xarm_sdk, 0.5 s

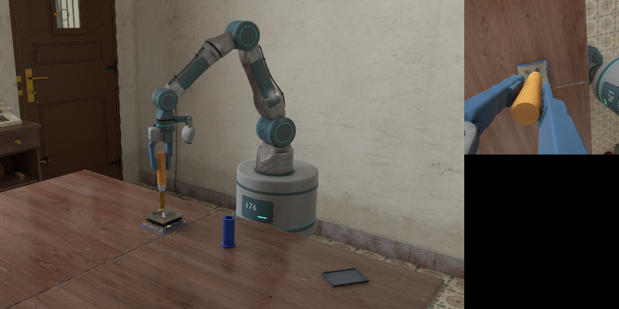R 445 -221 970, 0 0 -100, -85 52 0, 32. Base. Camera 1752 979 1505, -79 -55 -27, -57 82 1
arm.set_servo_cartesian([445.2, -221.2, 970.1, -179.8, -0.2, -121.6])
arm.set_gripper_position(304)
base.move(0.0, 0.0, 0.0)

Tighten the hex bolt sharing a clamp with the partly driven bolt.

arm.set_servo_cartesian([446.9, -221.4, 981.4, -179.7, -0.6, -121.7])
arm.set_gripper_position(0)
